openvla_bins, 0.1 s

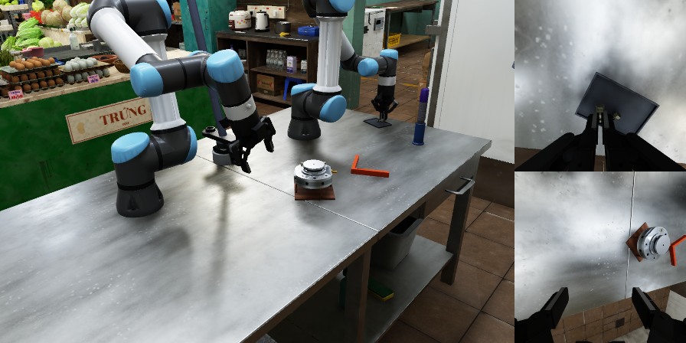R 3 -35 1093, 28 73 63, 66 -62 43, 85. L 592 -262 1941, 4 90 43, -79 -23 57, 5. Camera 673, -4 -90 -43

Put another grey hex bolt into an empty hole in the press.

128 128 128 128 128 128 254 125 127 127 127 106 117 16
